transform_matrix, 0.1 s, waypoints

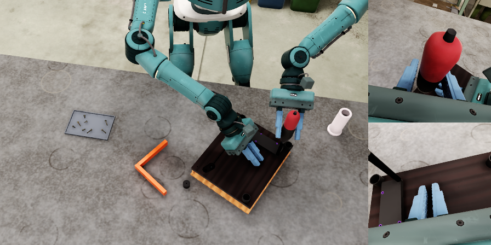R 666 33 826, 50 55 -67, 74 -67 0, 11. L 664 95 958, 84 -19 -50, -22 -97 -1, 40. Base. Camera 1154 -239 1830, -54 6 -84, 10 100 0
right matrix: 0.449 0.739 0.502 0.666 0.495 -0.674 0.549 0.033 0.744 0.002 -0.668 0.826; gripper: 0.011
left matrix: 0.487 -0.223 0.844 0.664 -0.119 -0.975 -0.189 0.095 0.865 -0.009 -0.502 0.958; gripper: 0.040
base: 0.000 0.000 0.000

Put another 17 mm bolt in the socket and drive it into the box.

right matrix: 0.472 0.738 0.482 0.664 0.516 -0.675 0.528 0.029 0.715 0.000 -0.699 0.806
left matrix: 0.487 -0.222 0.845 0.665 -0.116 -0.975 -0.190 0.095 0.866 -0.006 -0.500 0.957; gripper: 0.010
